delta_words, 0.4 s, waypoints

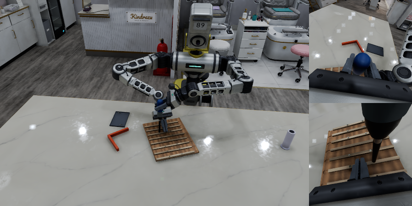R 67 909 1047, 20 68 -71, -96 0 -27, 2. L 18 732 1036, -85 52 2, 2 0 100, 34. Base. Camera 940, 0 57 82, 100 0 0

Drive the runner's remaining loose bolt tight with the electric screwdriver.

R down 5 away 1 tipaway 1 open 4 L right 2 tipaway 0 close 34 B500500500
